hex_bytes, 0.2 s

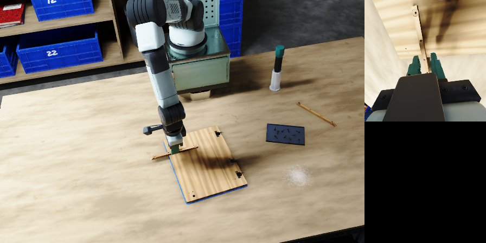R -104 1111 960, -6 98 17, 29 18 -94, 26. Camera 1173, -5 71 70, 100 6 0

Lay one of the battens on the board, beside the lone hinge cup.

8507BE81D6937F3801B94
